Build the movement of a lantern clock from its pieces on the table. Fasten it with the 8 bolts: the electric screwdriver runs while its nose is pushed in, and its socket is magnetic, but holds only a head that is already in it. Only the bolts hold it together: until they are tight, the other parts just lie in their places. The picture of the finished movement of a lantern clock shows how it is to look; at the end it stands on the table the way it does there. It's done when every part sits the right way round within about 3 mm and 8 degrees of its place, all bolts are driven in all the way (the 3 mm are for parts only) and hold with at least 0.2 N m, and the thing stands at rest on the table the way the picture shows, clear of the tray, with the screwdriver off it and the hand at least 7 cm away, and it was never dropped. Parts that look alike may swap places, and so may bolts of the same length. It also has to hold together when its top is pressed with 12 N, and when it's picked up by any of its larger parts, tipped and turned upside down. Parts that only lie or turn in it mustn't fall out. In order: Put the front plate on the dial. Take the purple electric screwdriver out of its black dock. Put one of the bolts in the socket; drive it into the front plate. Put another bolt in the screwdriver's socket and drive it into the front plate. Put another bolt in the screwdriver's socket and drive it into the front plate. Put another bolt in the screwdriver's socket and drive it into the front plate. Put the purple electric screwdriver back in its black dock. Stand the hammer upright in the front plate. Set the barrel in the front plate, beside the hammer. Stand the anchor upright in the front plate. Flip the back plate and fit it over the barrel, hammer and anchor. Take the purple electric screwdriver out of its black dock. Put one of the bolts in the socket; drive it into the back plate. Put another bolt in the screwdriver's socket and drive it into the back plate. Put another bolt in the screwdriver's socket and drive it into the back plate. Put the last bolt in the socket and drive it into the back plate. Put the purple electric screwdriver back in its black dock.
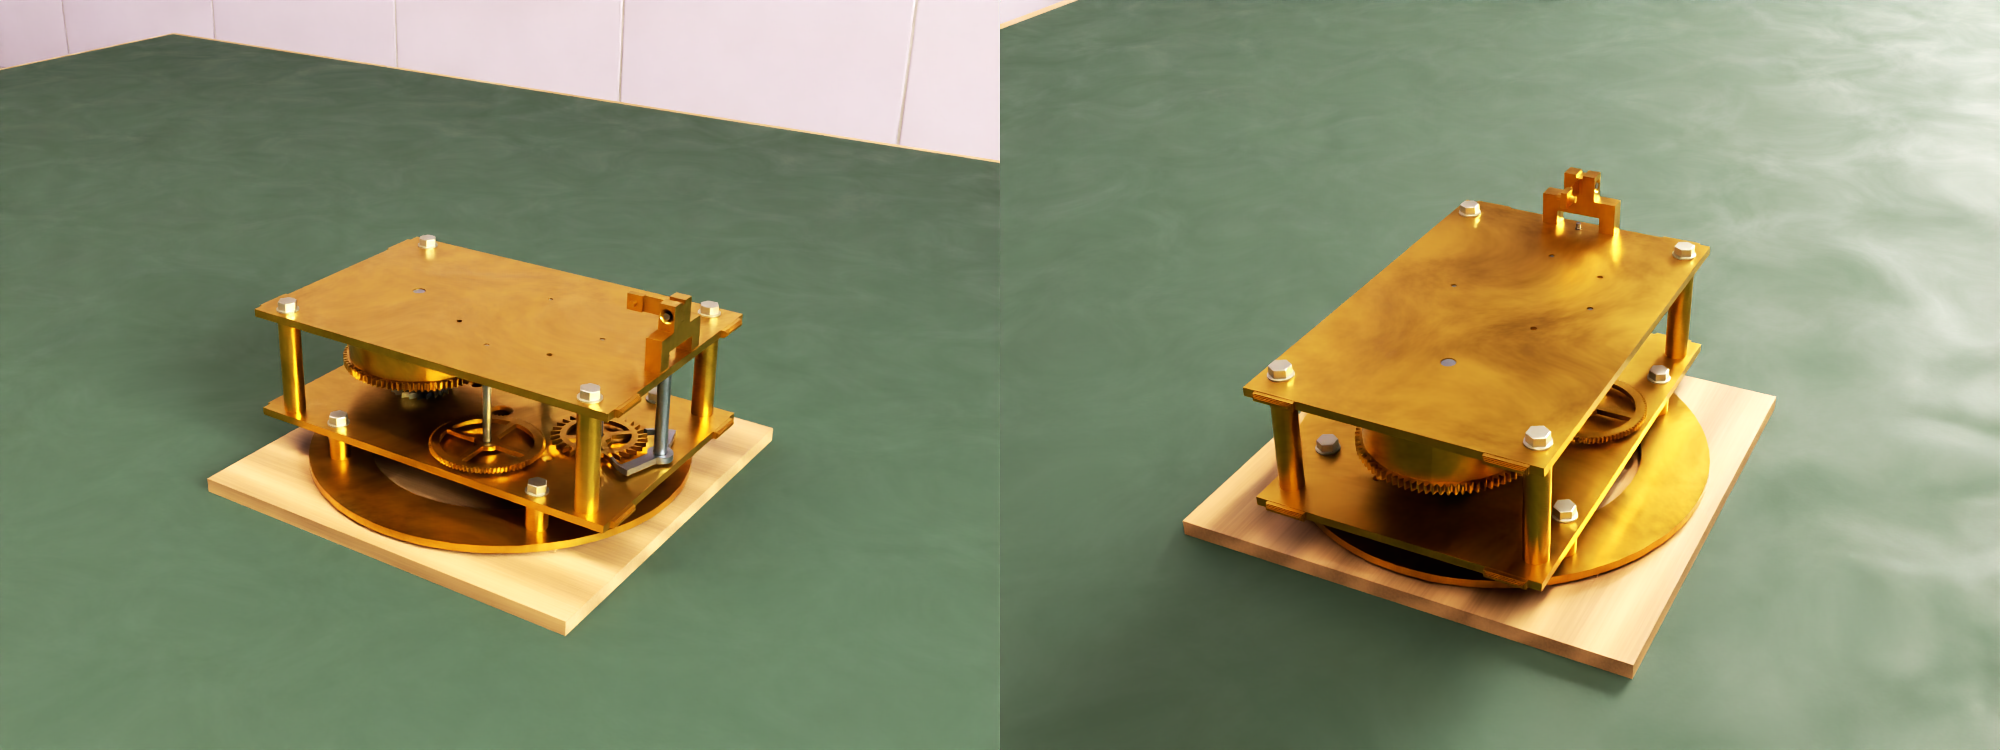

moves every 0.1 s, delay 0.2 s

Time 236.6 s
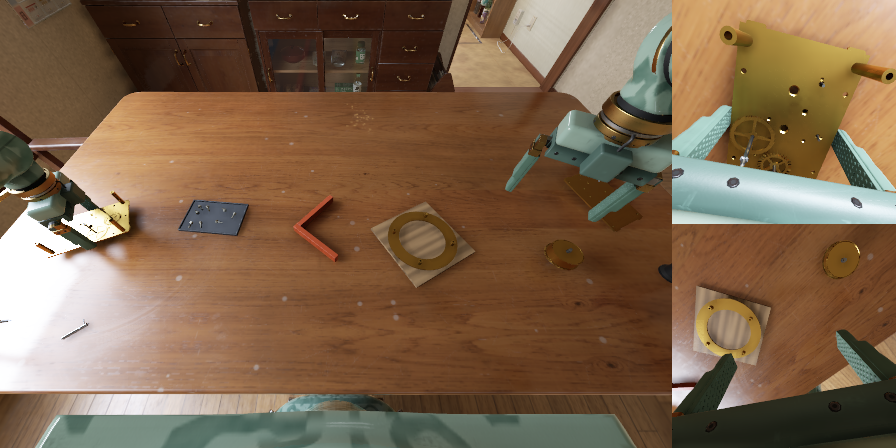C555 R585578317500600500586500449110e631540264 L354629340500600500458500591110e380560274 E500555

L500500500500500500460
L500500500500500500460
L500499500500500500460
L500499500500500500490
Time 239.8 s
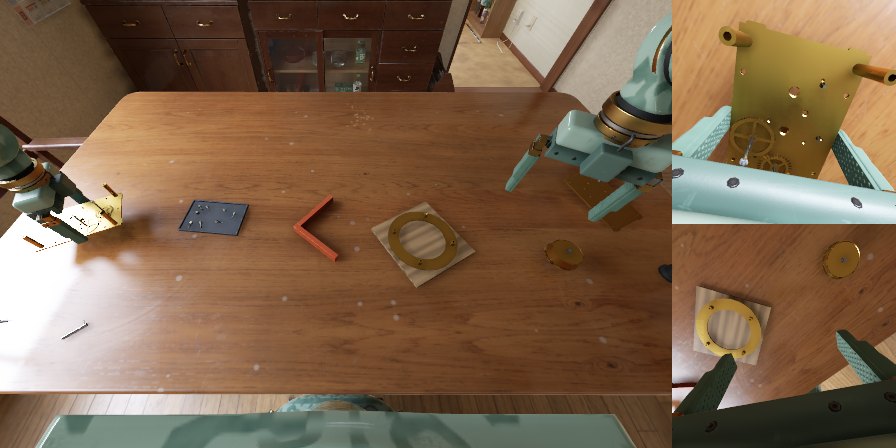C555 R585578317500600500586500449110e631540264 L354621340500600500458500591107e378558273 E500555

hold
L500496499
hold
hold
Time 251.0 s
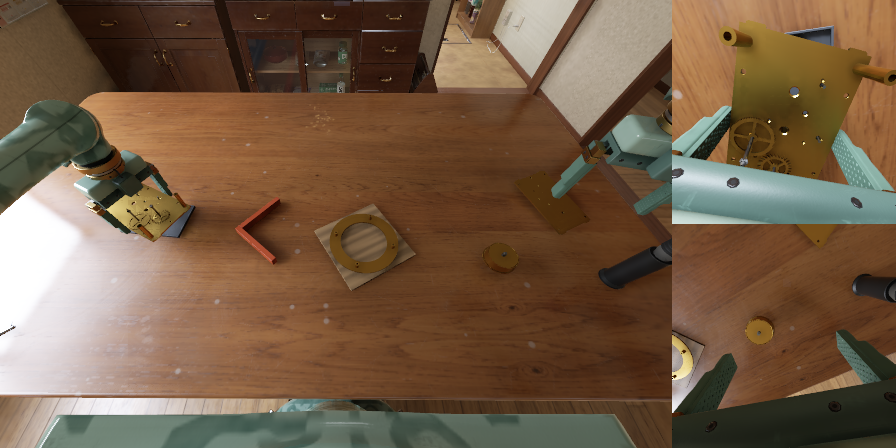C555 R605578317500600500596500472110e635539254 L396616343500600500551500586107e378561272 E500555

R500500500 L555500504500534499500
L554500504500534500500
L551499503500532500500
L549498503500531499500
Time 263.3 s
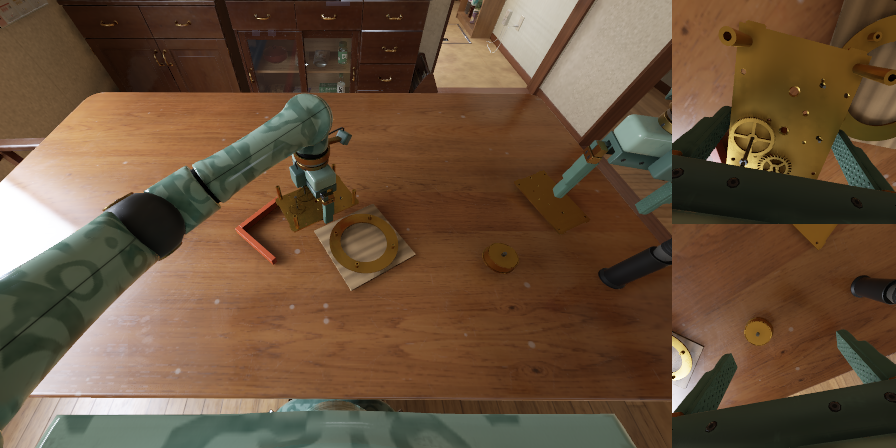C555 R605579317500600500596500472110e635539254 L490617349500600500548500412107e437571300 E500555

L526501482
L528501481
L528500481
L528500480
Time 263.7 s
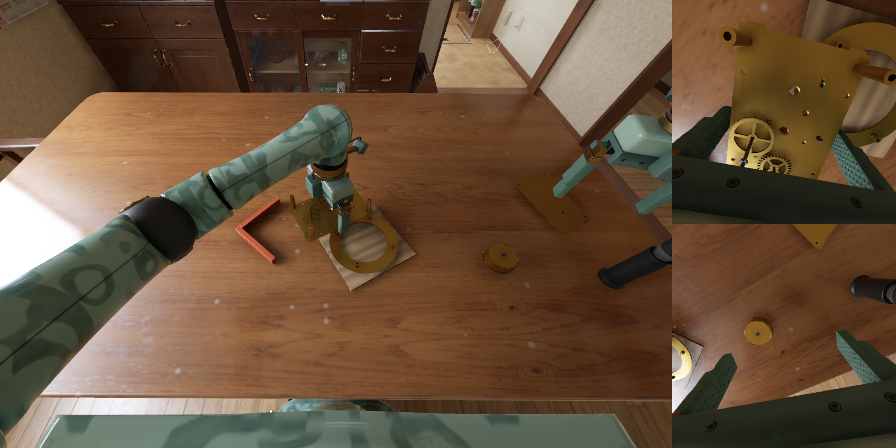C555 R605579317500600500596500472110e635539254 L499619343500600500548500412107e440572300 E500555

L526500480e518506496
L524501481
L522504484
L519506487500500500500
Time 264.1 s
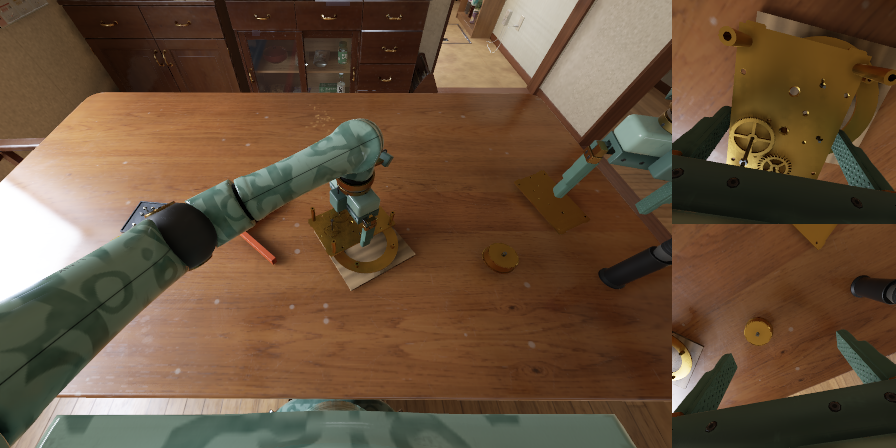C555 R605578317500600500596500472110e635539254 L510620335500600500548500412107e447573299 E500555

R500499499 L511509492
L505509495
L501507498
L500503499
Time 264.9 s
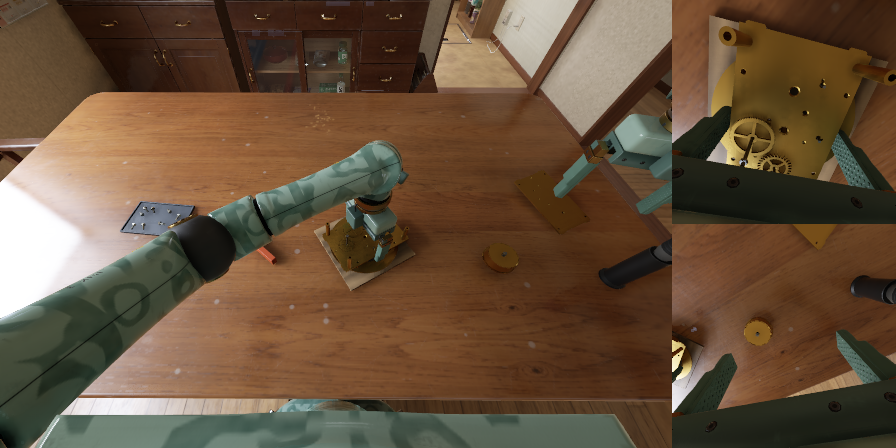C555 R605578317500600500596500472110e635539253 L517626330500600500548500412107e454576296 E500555

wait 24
L500499500
hold
L500500499500499500500
L499500499
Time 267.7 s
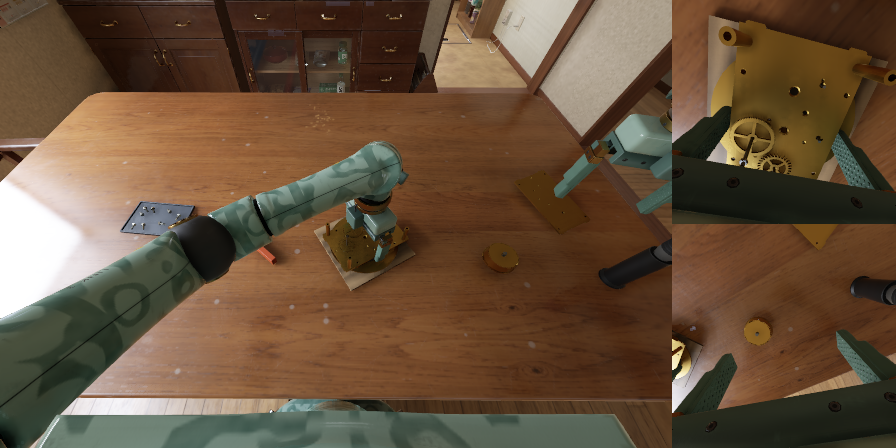C555 R605578317500600500596500473110e635539253 L517626330500600500548500412107e454577296 E500555

L499500499
hold
hold
hold
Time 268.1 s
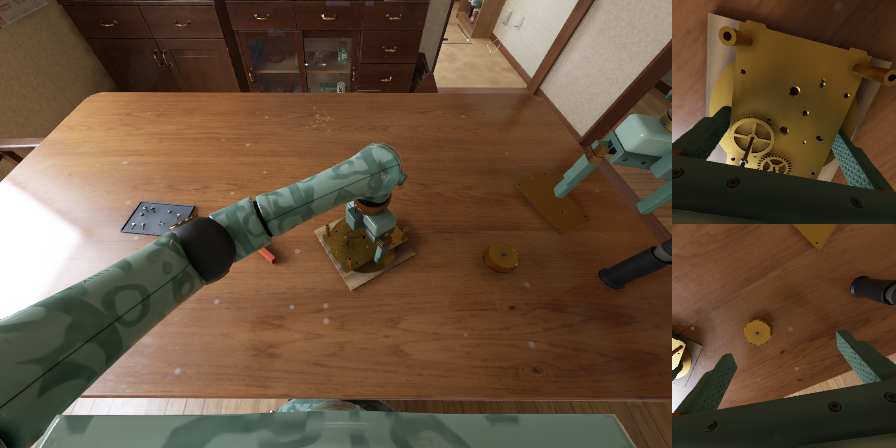C555 R605578317500600500596500473110e635539253 L517627330500600500549500413107e453577295 E500555

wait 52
L499498499
hold
hold
L500499500
hold
hold
hold
hold
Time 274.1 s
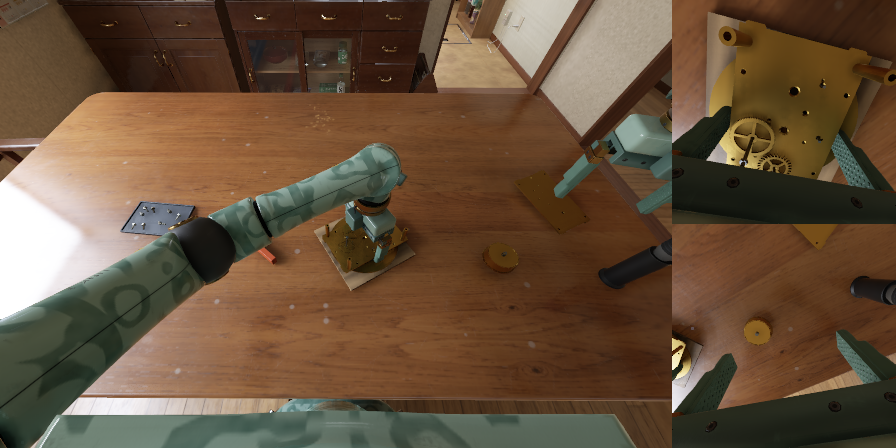C555 R605578317500600500596500473110e635539254 L517627330500600500549500413107e453577295 E500555

hold
hold
hold
hold
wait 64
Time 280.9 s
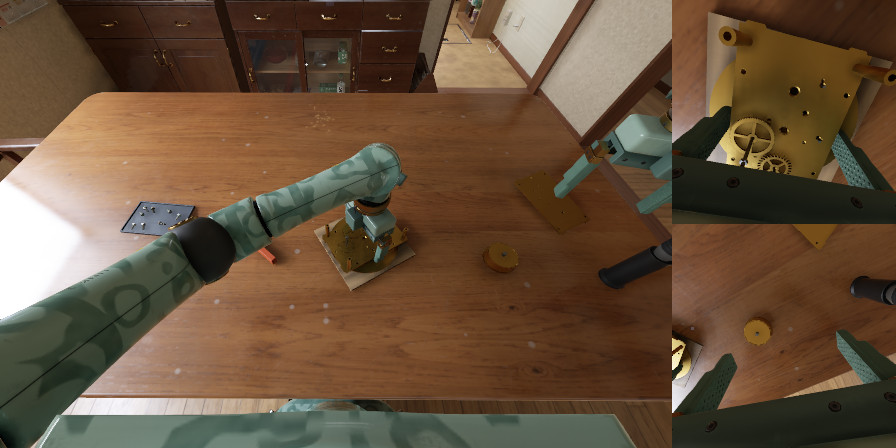C555 R605578317500600500596500473110e635539254 L517627330500600500549500413107e453577295 E500555

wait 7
L499500500500500500514
hold
hold
L500499499
L500498499
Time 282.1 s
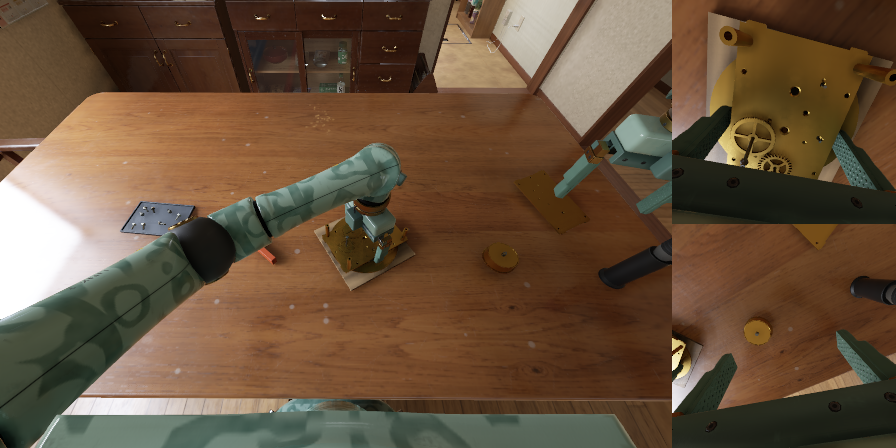C555 R605578317500600500596500473110e635539254 L516627330500600500549500413110e453577295 E500555

L500495499
L500493500
L500489500
L500484500
L500481500
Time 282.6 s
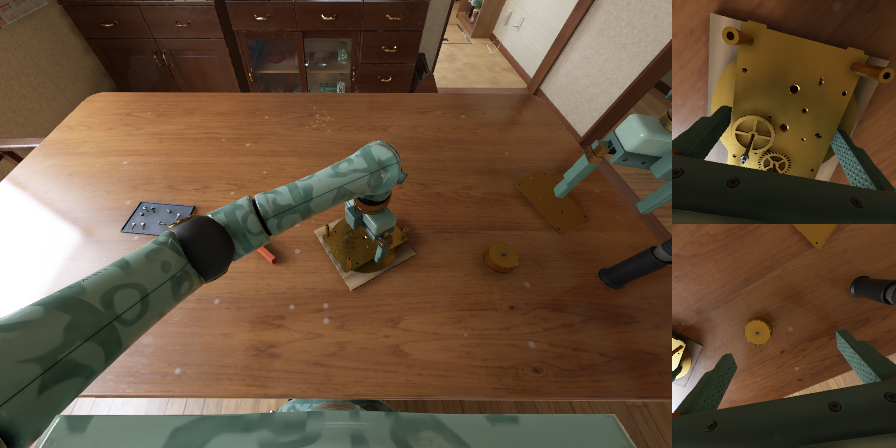C555 R605578317500600500596500473110e635539254 L516625330500600500549500413110e453576296 E500555

L500480500
L499483500
L499489500
L500494500
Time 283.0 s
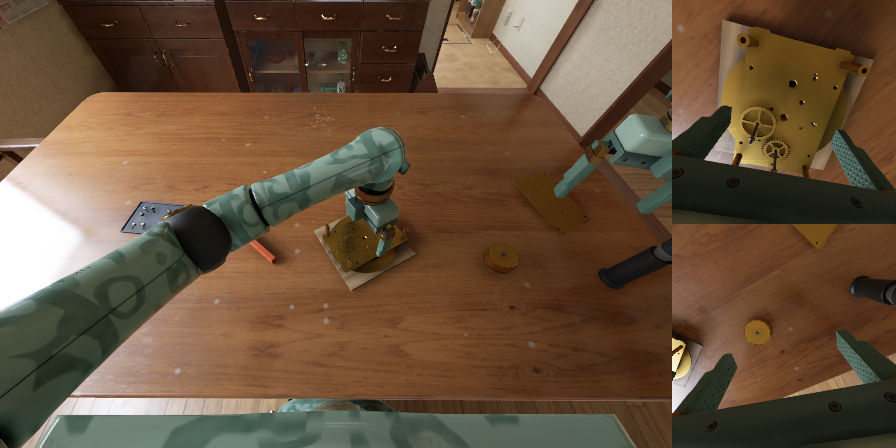C555 R605578317500600500596500473110e635539254 L517618330500600500549500413110e453573298 E500555

L500497500
hold
hold
hold
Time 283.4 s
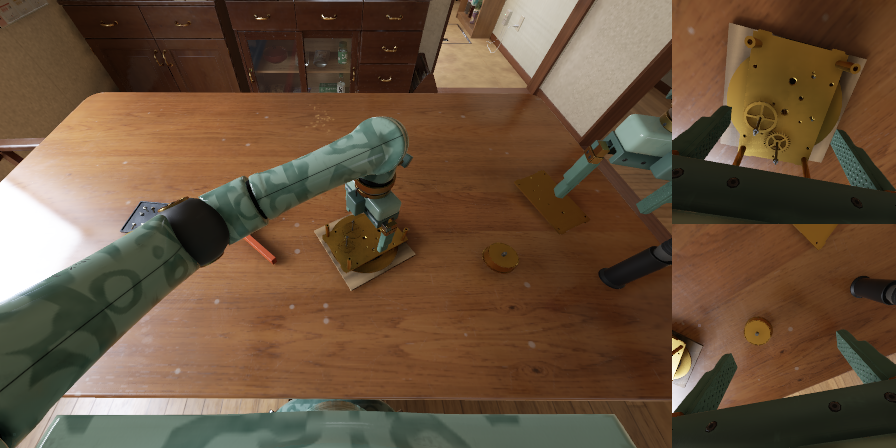C555 R605578317500600500596500473110e635539254 L516615330500600500549500413110e452571299 E500555

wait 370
R499498499
R499493499
R499485500
R499474500
R499466500
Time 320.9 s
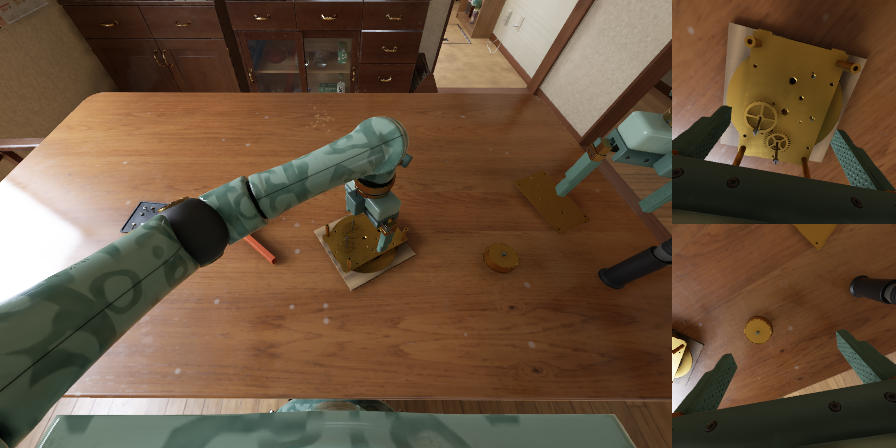C555 R605575317500600500596500473110e635538254 L516615330500600500549500413110e452571299 E500555

R500461500
R500462500
R500471500e498484505
R500483499
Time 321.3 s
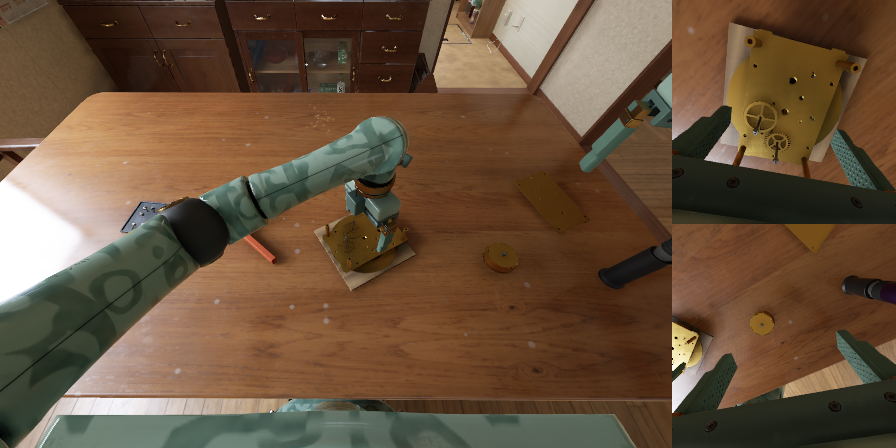C555 R605562317500600500596500473110e634535257 L516615330500600500549500413110e452571299 E500555

R500493499
hold
hold
hold
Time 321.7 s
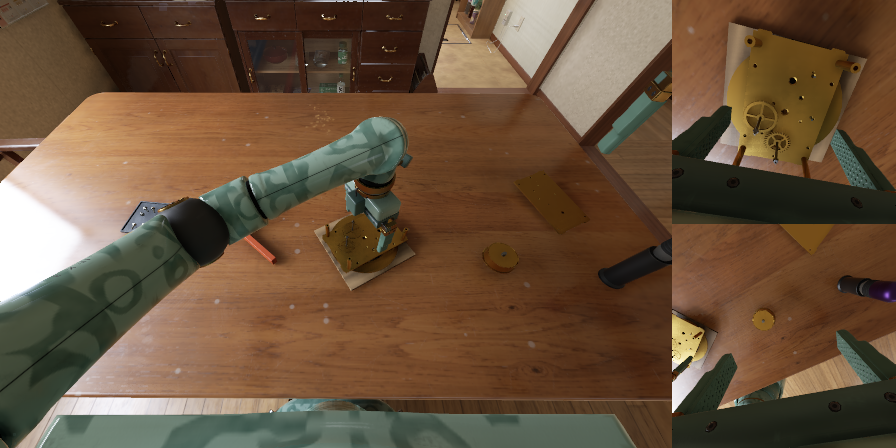C555 R605556317500600500596500473110e634530258 L516615331500600500549500413110e452571299 E500555

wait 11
R499500500501500500500
hold
R498501500501499501500
R497502501501498502500
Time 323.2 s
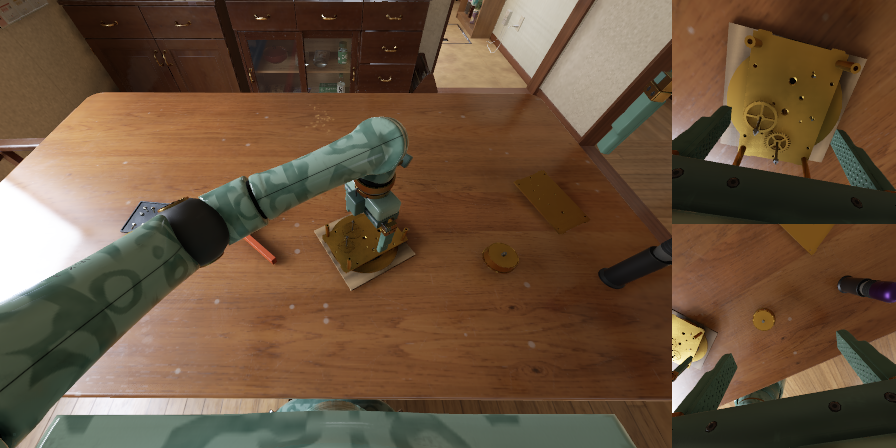C555 R605556317500600500596500473110e634531258 L516615331500600500549500413110e452571299 E500555

R495503503502497503500
R494503504502496503500e501500499
R493504505503495503500
R493504507504495504500
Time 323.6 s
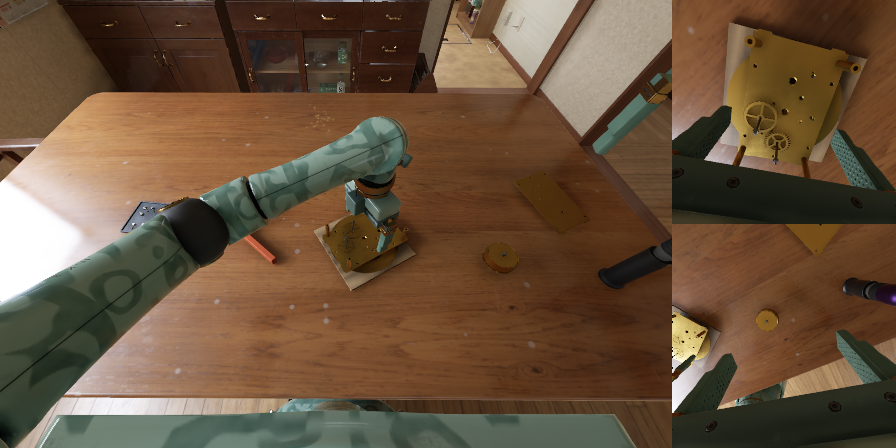C555 R604557318497600502597503475110e634532258 L516615331500600500549500413110e452571299 E500555

R492505508506494505500
R491506509507493505500
R490505512509492504500e501503496
R490505516510491504500
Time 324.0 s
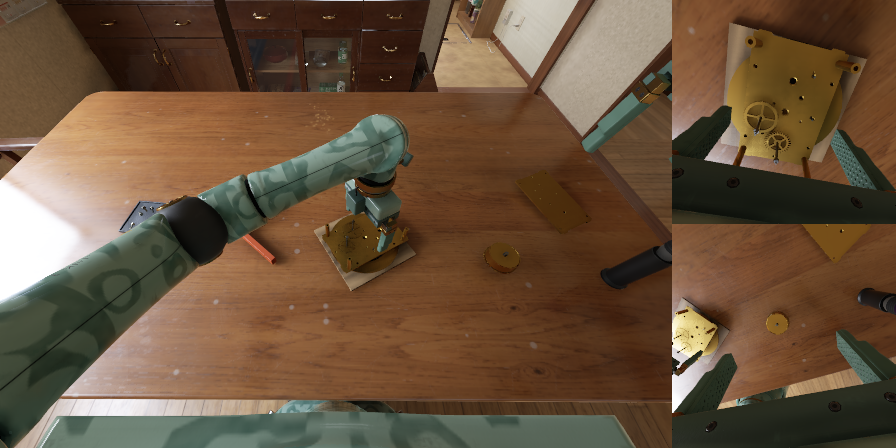C555 R601558321491599507598510483110e634532257 L516614330500600500549500413110e452571299 E500555

R491504518512489504500
R491504520514488503500
R491502524517488502500
R492499526520487501500
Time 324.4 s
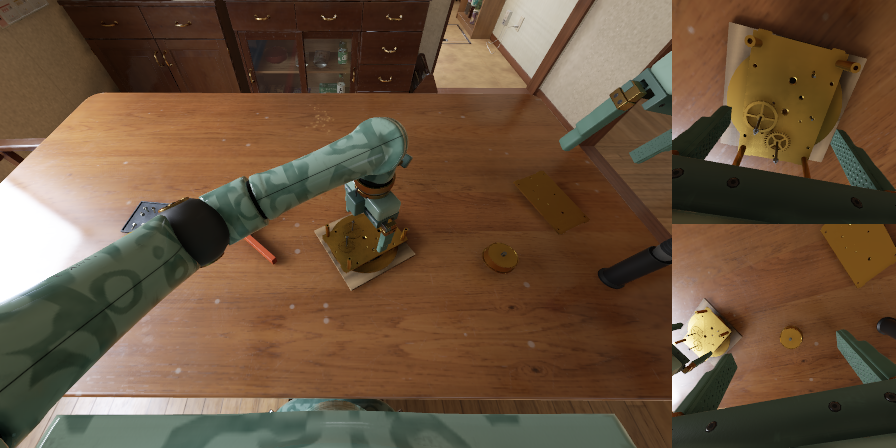C555 R597562329483596521598517502110e634536256 L516615331500600500549500413110e452571299 E500555

R493496527522485499500
R495493529525484496500
R496490531527483494500
R496486531529482491500
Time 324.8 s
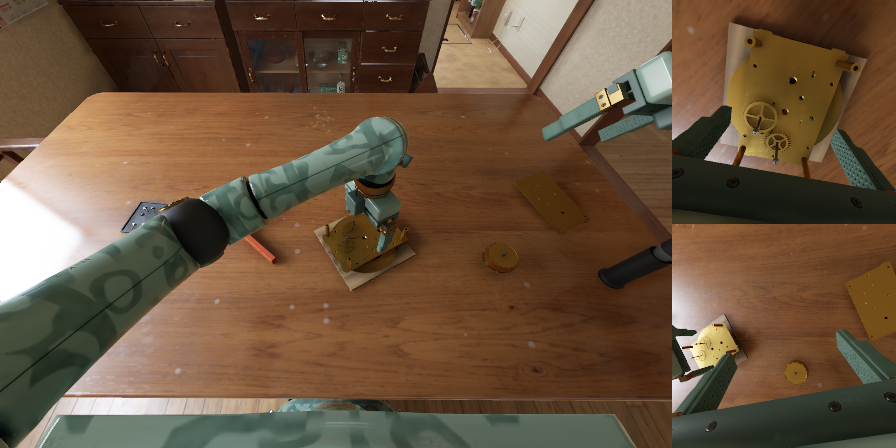C555 R594562340476587543596513526110e635538254 L516615331500600500549500413110e452571299 E500555

R497482530532482488500
R497477529534482485500
R497472526536482481500
R496468522538482477500
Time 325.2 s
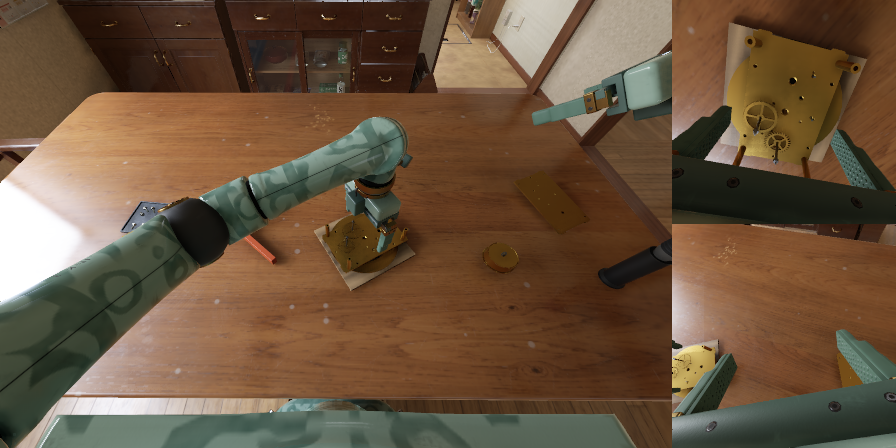C555 R593557353473566570585482550110e636540252 L516615331500600500549500413110e452571299 E500555

R495463516540483474500
R494459511541484472500
R494455507543486469500
R494452501546489466500
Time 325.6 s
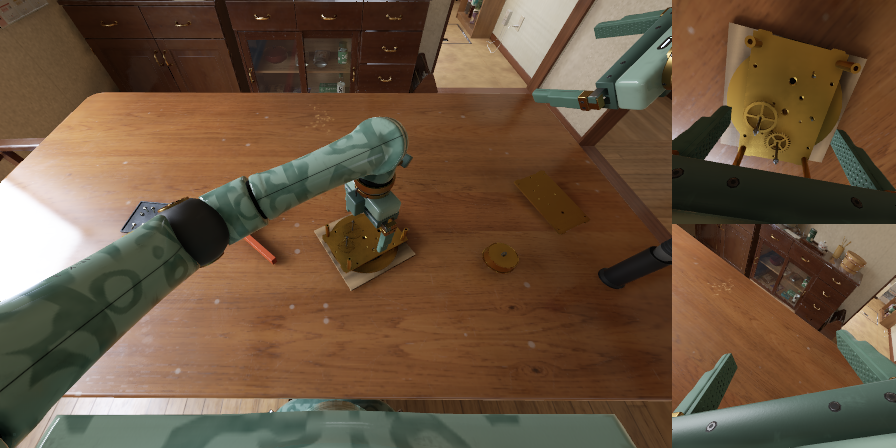C555 R592543362469531590556430544110e636541249 L516615331500600500549500413110e452571299 E500555

R493451494547491463500
R488455485547491462500
R483461478547491461500
R479471471545491461500
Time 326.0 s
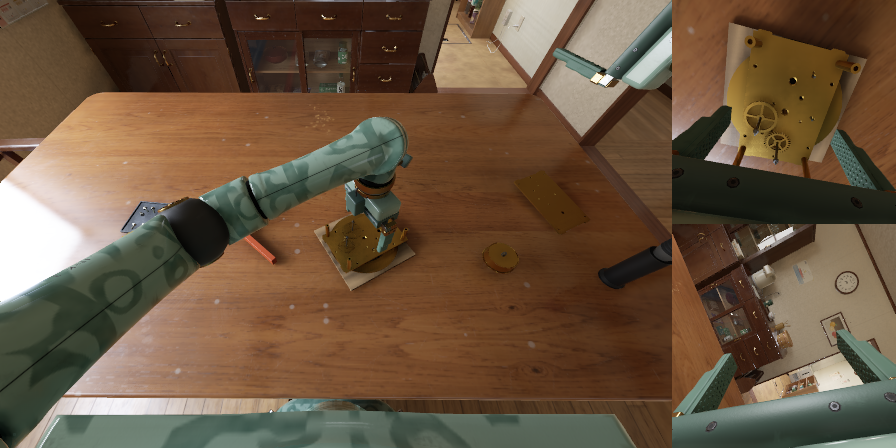C555 R590523363459489591506401491110e637541246 L516615331500600500549500413110e452571299 E500555

R476481467542490462500
R476490466539489463500
R479500467535489464500
R483509470530489465500
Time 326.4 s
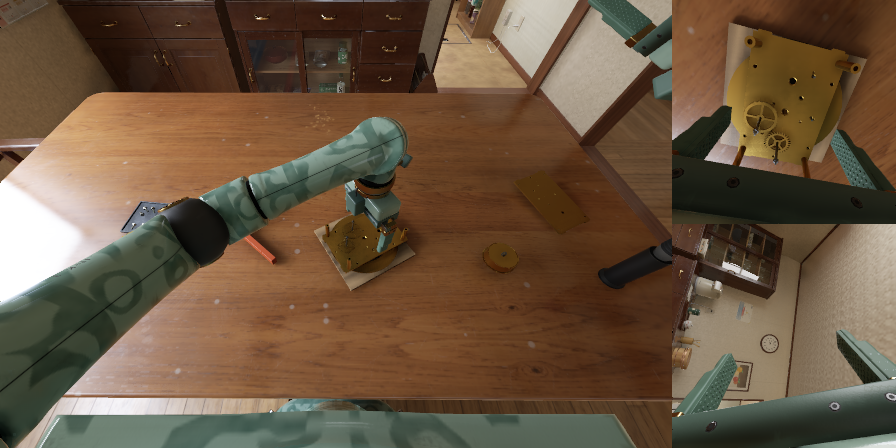C555 R581512351435468568462436433110e637542245 L516615331500600500549500413110e452571299 E500555

R488517473525488465500
R493526476521488465500
R500533480517489465500
R508538483513490464500
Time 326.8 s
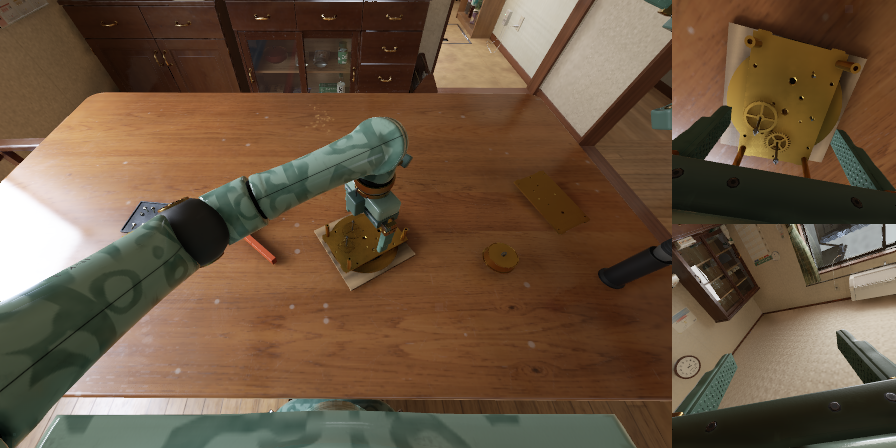C555 R574515340414480547455486412110e637540245 L516615331500600500549500413110e452571299 E500555

R516542486510491464500
R524543488506492465500
R531542490503493466500
R537539491500495468500
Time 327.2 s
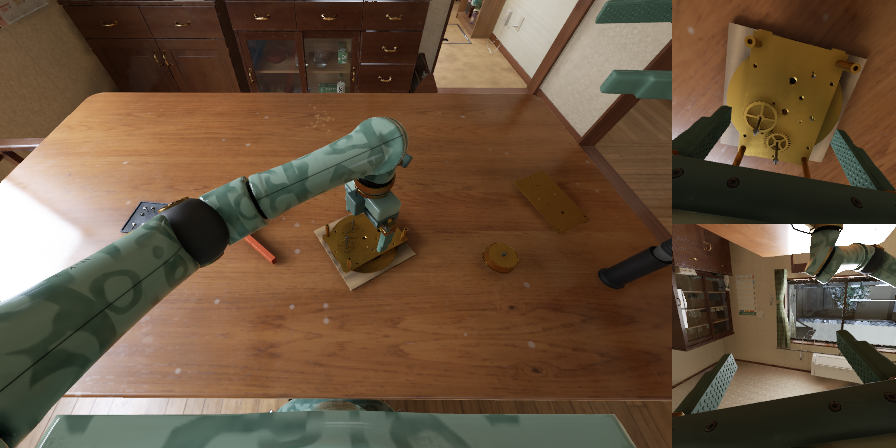C555 R577532332408524533474528407110e637538244 L516615331500600500549500413110e452571299 E500555

R542535491498497469500
R545530491495499471500
R548526490493501473500
R549521489492503474500
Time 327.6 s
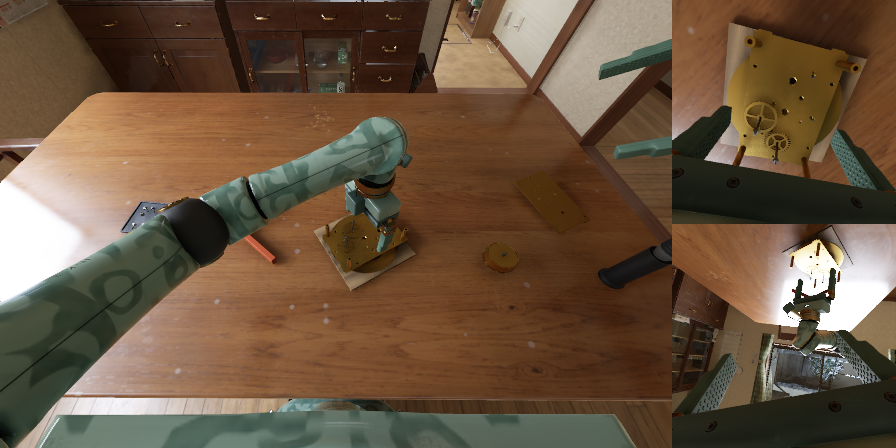C555 R590546329423558527493535407110e638537244 L516615331500600500549500413110e452571299 E500555

R548516488492504476500
R546512487491506479500
R543508486491507482500
R541505486491508483500
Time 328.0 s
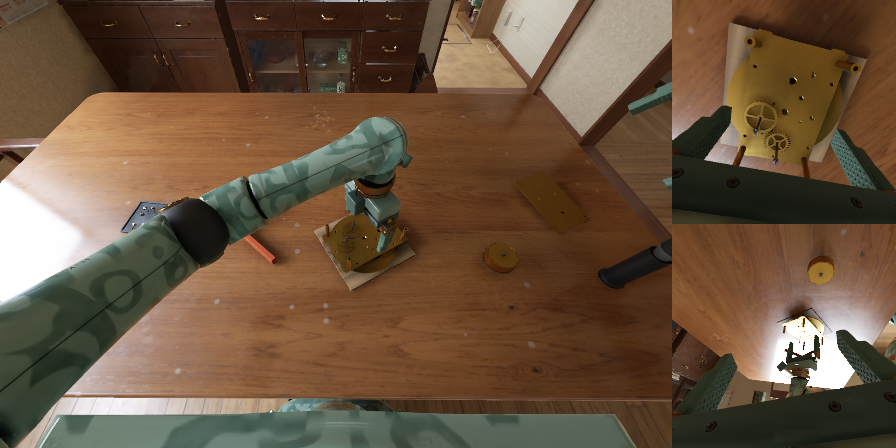C555 R610556324450584522501526403110e638536244 L516615331500600500549500413110e452571299 E500555

R538502486491509485500
R535500486492510487500
R531499486493510489500
R528497486493510490500
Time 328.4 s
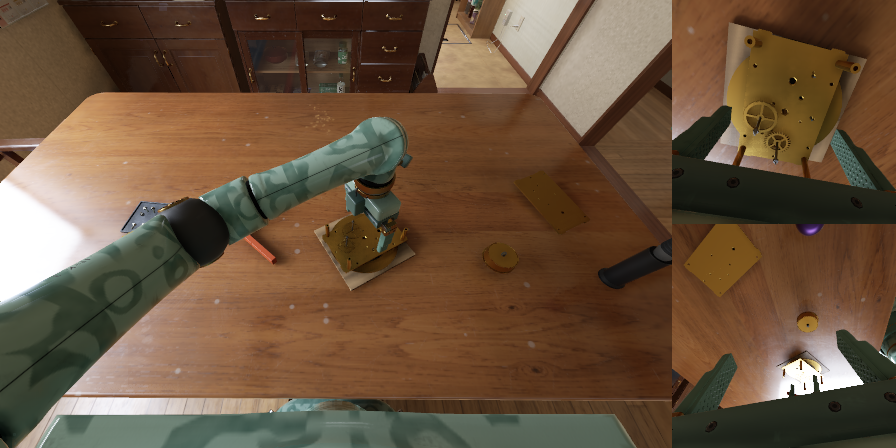C555 R627559319473595514495513401110e638534243 L516615331500600500549500413110e452571299 E500555

R524496487494509491500
R521496489495509492500
R518496490495509494500
R515496491496508495500
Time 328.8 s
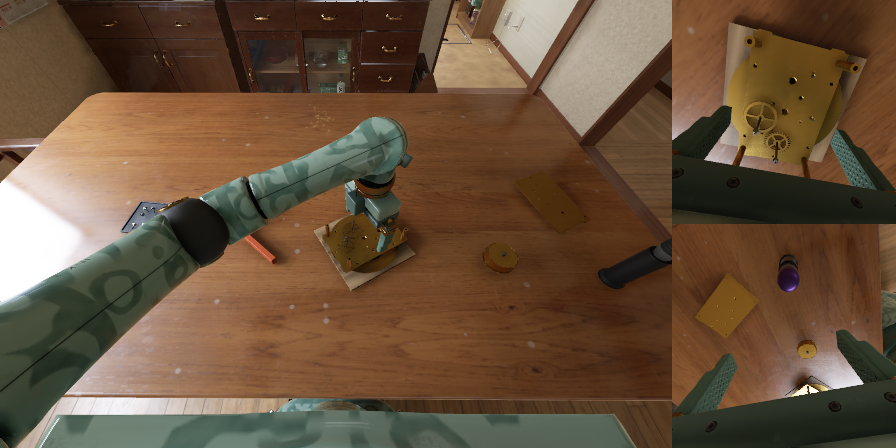C555 R638558313488599507483505402110e638533242 L516615331500600500549500413110e452571299 E500555

R512497492497507496500
R511497493498507496500
R509497494498506497500
R506498495498504498500
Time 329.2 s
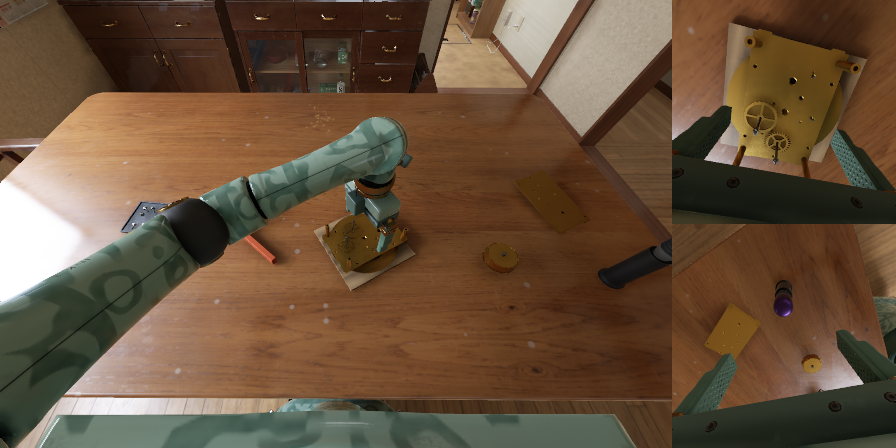C555 R646557309496600502470501404110e638533242 L516615331500600500549500413110e452571299 E500555

R504498497499503498500
R503498498
hold
hold
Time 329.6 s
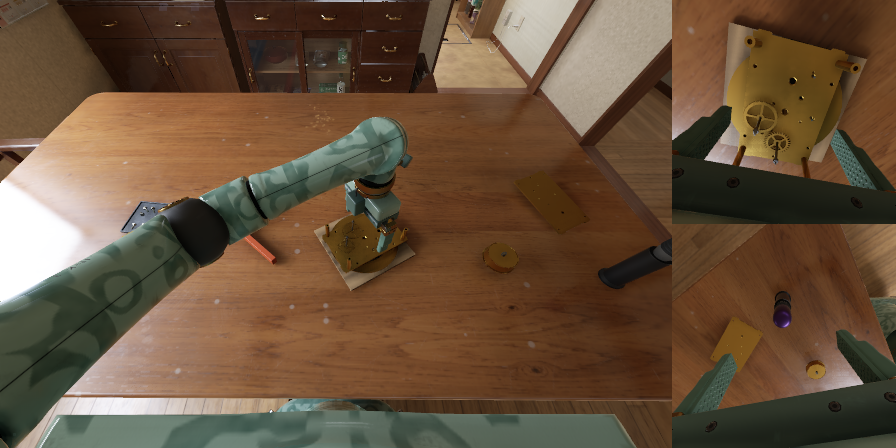C555 R648557308499600500465500406110e638533242 L516615331500600500549500413110e452571299 E500555

hold
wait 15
R500500499500500500460
R500503499500501500460
R499508499500501500465
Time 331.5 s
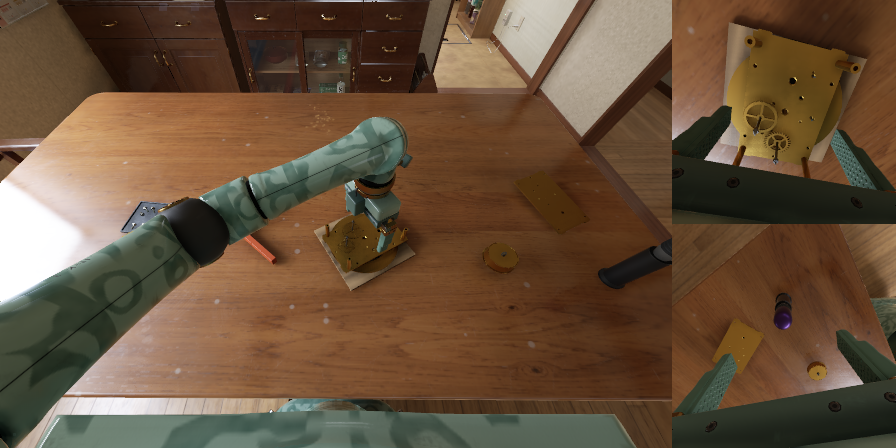C555 R649556308500600500465500406095e638533242 L516615331500600500549500413110e452571299 E500555

R499514499500500500500
R500520499
R501526499
R500529499
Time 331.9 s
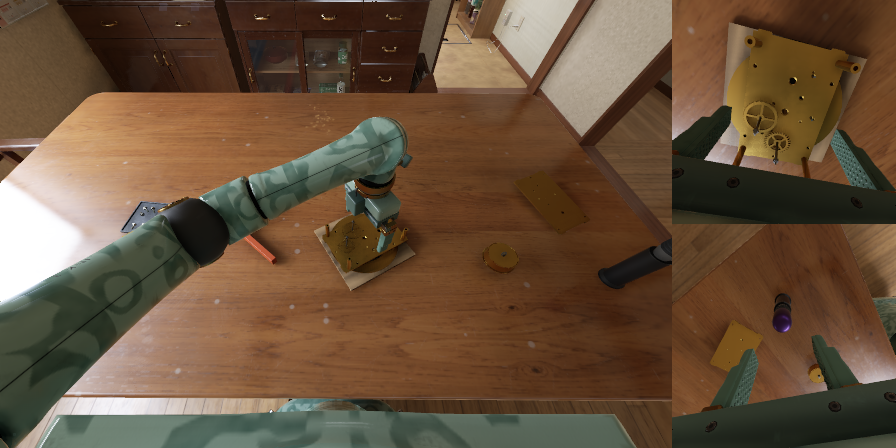C555 R649561308500600500464500407060e638533240 L516615331500600500549500413110e452571299 E500555

R500525499
R499519499
R499512500
R500507500
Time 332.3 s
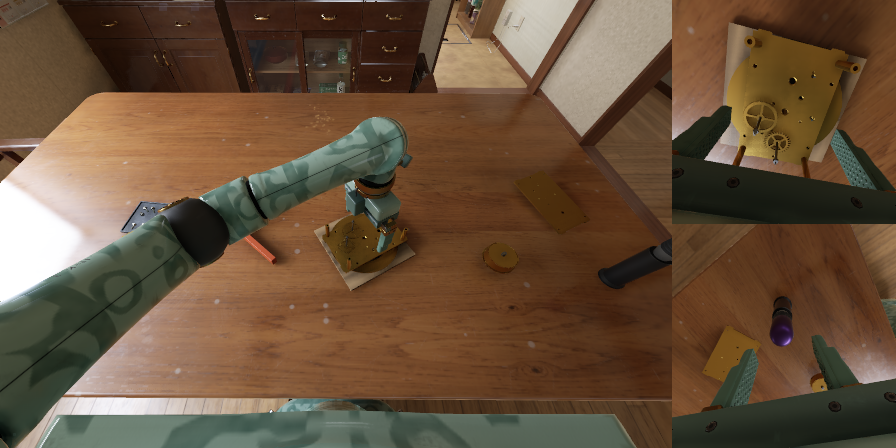C555 R649572308500600500464500407060e638533237 L516615331500600500549500413110e452571299 E500555

hold
hold
hold
hold
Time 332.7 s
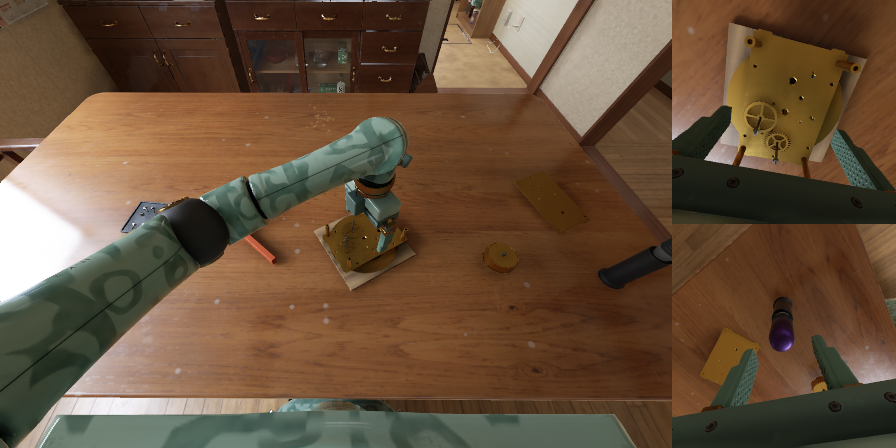C555 R649575308500600500464500407060e639533236 L516615331500600500549500413110e452571299 E500555

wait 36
R500500499
R500502500
R500506500500500500488
R500512501
R501518501
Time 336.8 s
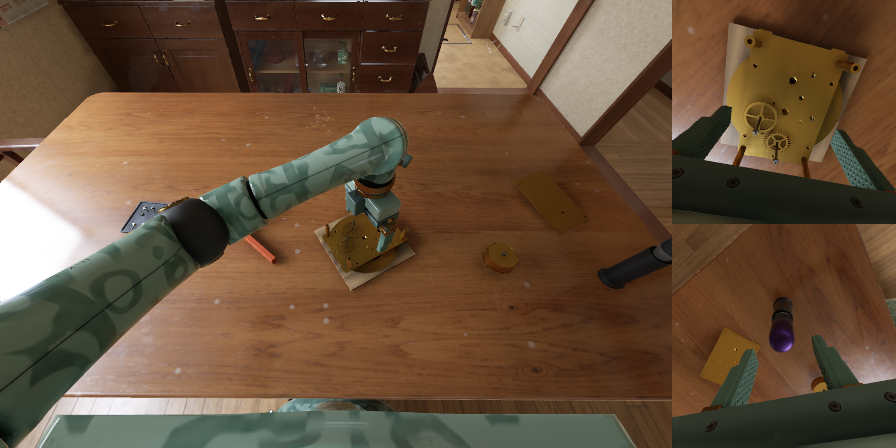C555 R649576308499600500464500407057e639533236 L516615331500600500549500413110e452571299 E500555

R501525501
R501530501
R500532500
R500531499
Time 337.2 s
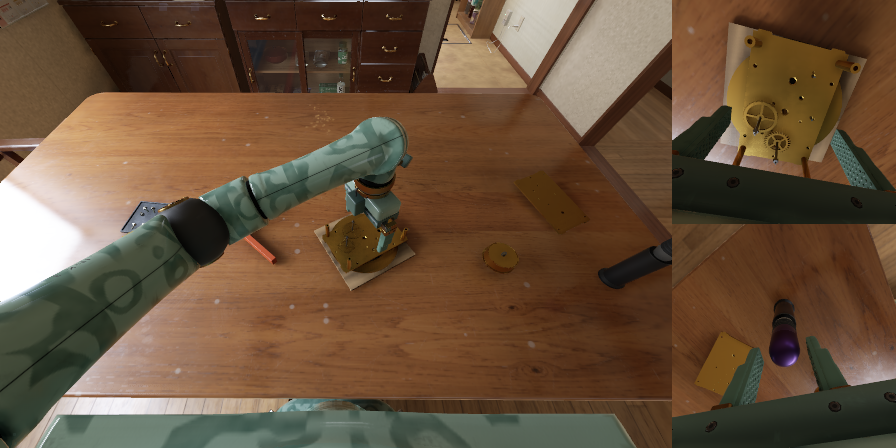C555 R649585308499600500464500407048e639533236 L516615331500600500549500413110e452571299 E500555

R499525499
R499519499
R499511500
R500506500
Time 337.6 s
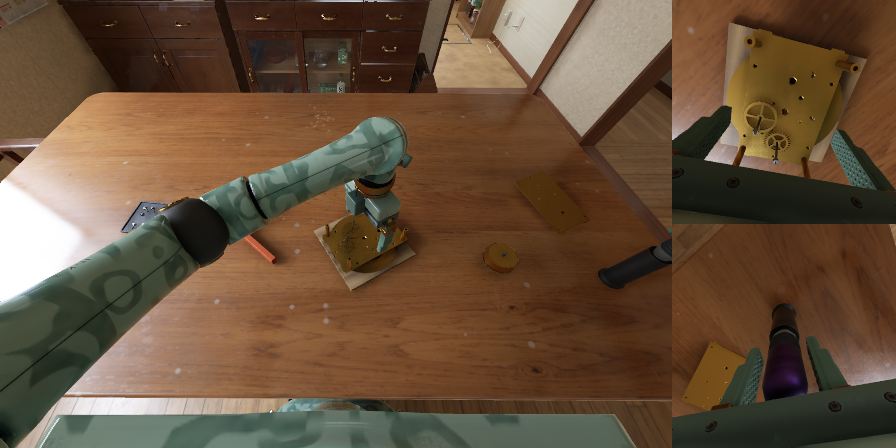C555 R649598309499600500464500407048e638535236 L516615331500600500549500413110e452571299 E500555

hold
hold
R499499499500500500460
R499499499500500500460
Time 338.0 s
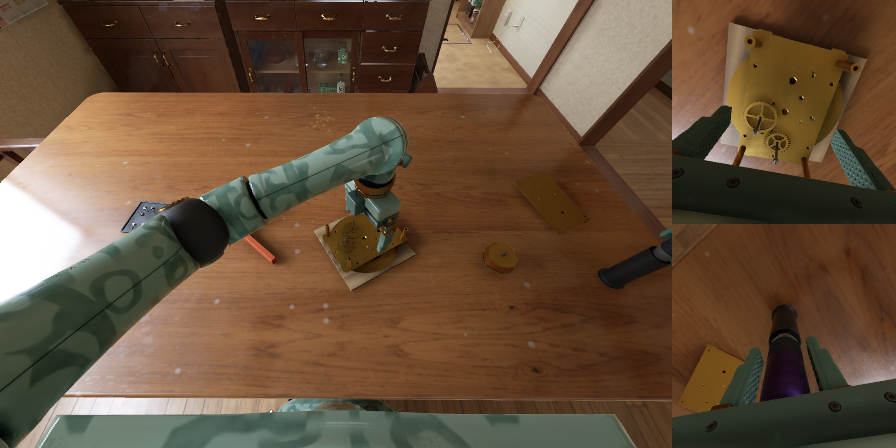C555 R649600309499600500464500407048e638535237 L516615331500600500549500413110e452571299 E500555

R500499499500500500464
R500499500
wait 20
R500497500
R500495500
R499488500
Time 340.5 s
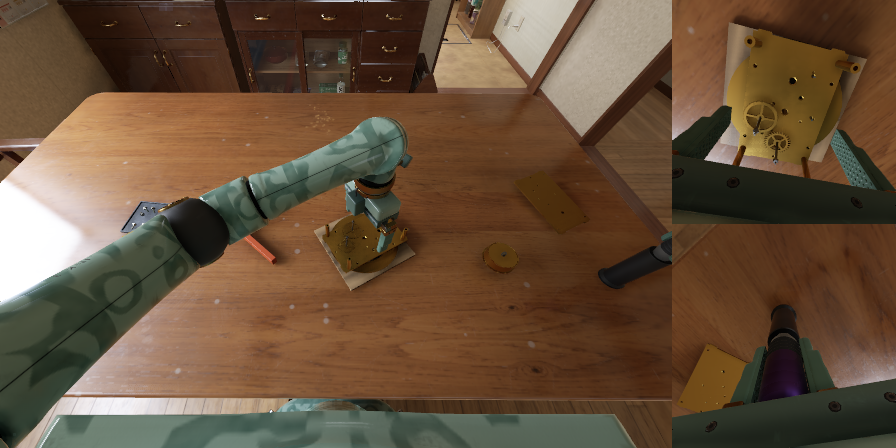C555 R649599308499600500464499407034e638535237 L516615331500600500549500413110e452571299 E500555

R499481499
R499471500
R499464501
R499460500
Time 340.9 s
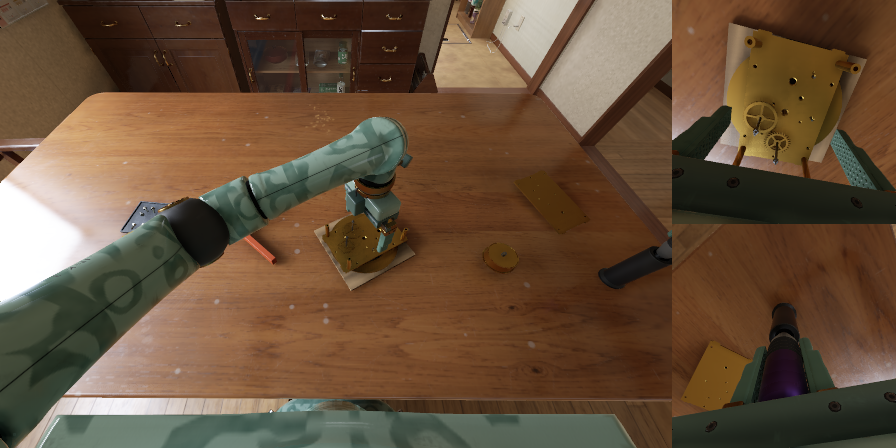C555 R649595308500600500464500407034e638534236 L516615331500600500549500413110e452571299 E500555

R499459499
R499461499
R499467500
R500476500
